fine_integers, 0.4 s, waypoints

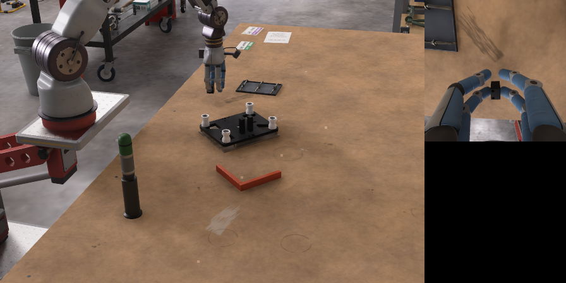R 608 447 53, 0 0 -100, 9 -100 0, 12, tips 18 -14 147, 18 14 146, -18 15 147, -18 -15 147. Base. Camera 1272 -1524 928, -29 84 -46, 95 31 -4
60759,44652,5274,31357,1443,22,1178,1845,-1390,14685,1842,1388,14639,-1842,1528,14653,-1842,-1503,14673,0,0,0

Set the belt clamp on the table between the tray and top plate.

66531,45159,6200,30801,6064,16,1209,1845,-1444,14689,1842,1438,14660,-1842,930,14554,-1842,-903,14473,-3,3,1
